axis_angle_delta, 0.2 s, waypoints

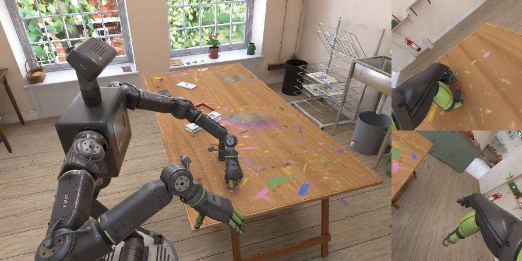R 444 -377 321, 0 0 -100, 100 0 0, 96, tips 15 -12 123, 21 106 124, 4 106 125, -13 107 122, -28 104 102. L 533 89 8, -12 -2 -99, -19 98 0, 11, tips 17 -28 107, 18 -64 108, 7 -44 69, -10 -41 61, -21 -40 55. Base. Camera 397 -891 980, -1 84 -55, 100 -1 -3

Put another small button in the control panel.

left position: 1.2 0.4 1.2; rotation: 0.03 0.02 1.00 2.6; gripper: 0.0; thumb: 0.0 -0.3 -0.2; index: 0.1 0.5 -0.2; middle: 0.0 0.0 0.0; ring: 0.0 0.0 0.0; little: 0.0 0.0 0.0
base: 0.0 0.0 0.0
